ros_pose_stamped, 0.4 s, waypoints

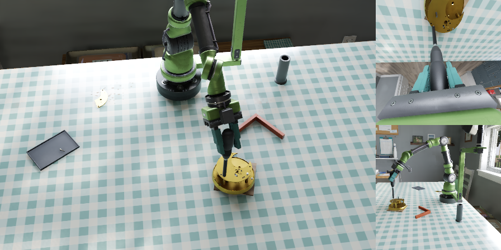R 482 94 984, 55 16 -82, -28 96 0, 39. Camera 1229 -98 1974, -64 7 -76, 11 99 0
pose: {position: {x: 0.4822, y: 0.0940, z: 0.9842}, orientation: {x: -0.136, y: 0.944, z: 0.042, w: 0.298}}
gripper: {position: 0.0392}

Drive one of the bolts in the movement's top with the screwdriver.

pose: {position: {x: 0.4823, y: 0.0940, z: 0.9834}, orientation: {x: -0.136, y: 0.944, z: 0.043, w: 0.296}}
gripper: {position: 0.0291}
